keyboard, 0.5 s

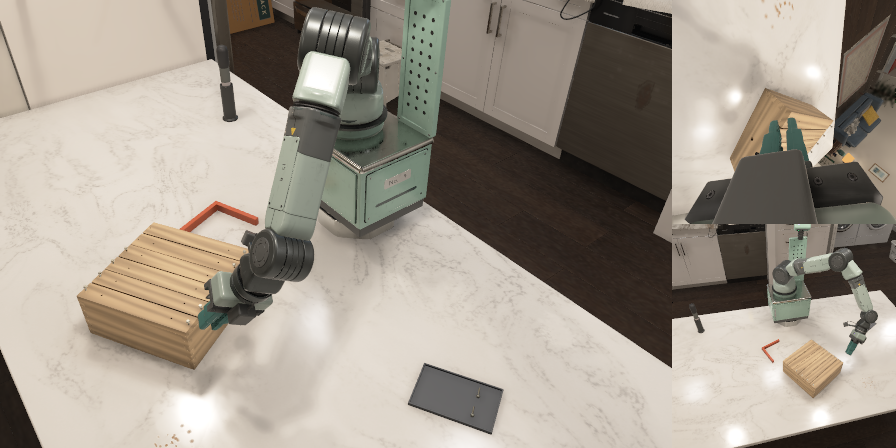R -214 767 708, -60 78 16, -77 -51 -38, 12. Camera 913, 0 62 78, 100 0 0

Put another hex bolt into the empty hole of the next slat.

> d108 r1 s46 k11 e7 l9
